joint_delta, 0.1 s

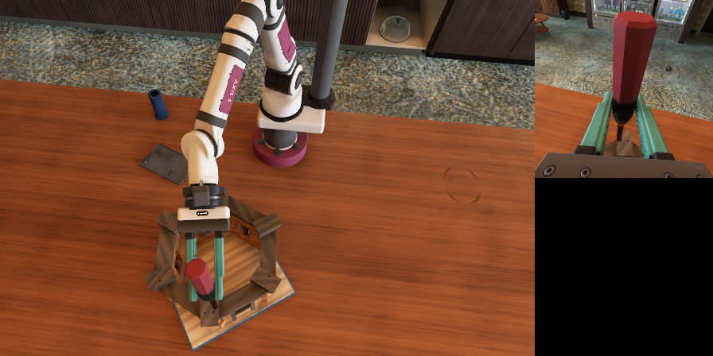R joints 18 16 110 100 30 51, 558 -70 327, 89 16 -42, 17 -98 0, 30. Camera 707 46 936, -53 -6 -85, -12 99 0

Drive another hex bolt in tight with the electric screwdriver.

R475456544509494497470
